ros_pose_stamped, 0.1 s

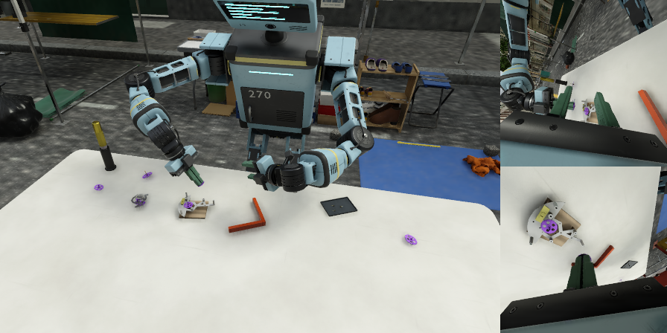R 517 -186 124, -2 51 -86, -91 34 23, 2. L 479 -10 175, -52 -77 -37, 7 40 -91, 42. Base. Camera 1318 199 818, -79 -19 -59, -23 97 -1
right_pose: {position: {x: 0.5167, y: -0.1857, z: 0.1237}, orientation: {x: -0.527, y: 0.808, z: 0.228, w: 0.135}}
right_gripper: {position: 0.0018}
left_pose: {position: {x: 0.4794, y: -0.0102, z: 0.1751}, orientation: {x: -0.174, y: -0.810, z: 0.520, w: 0.207}}
left_gripper: {position: 0.0420}
base: {forward: 0.0000, left: 0.0000, turn_left: 0.000}

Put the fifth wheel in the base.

right_pose: {position: {x: 0.5341, y: -0.2084, z: 0.1069}, orientation: {x: -0.523, y: 0.839, z: 0.127, w: 0.073}}
right_gripper: {position: 0.0000}
left_pose: {position: {x: 0.4808, y: -0.0023, z: 0.1717}, orientation: {x: -0.186, y: -0.873, z: 0.419, w: 0.168}}
base: {forward: 0.0000, left: -0.0001, turn_left: 0.000}
